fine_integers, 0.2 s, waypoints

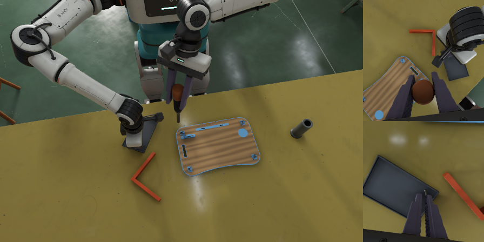R 473 -204 30, 0 -6 -100, 100 -9 0, 8. L 457 -51 280, 29 -21 -93, -58 -82 0, 34. Base. Camera 806 -93 871, -43 7 -90, 16 99 0
47298,-20414,3039,22807,20939,-707,800,45730,-5073,28049,28454,-9002,5280,3439,0,0,0

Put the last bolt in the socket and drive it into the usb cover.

47331,-20217,2639,22049,20781,-1623,900,45791,-5120,28133,28456,-9002,5277,2473,1,10,4
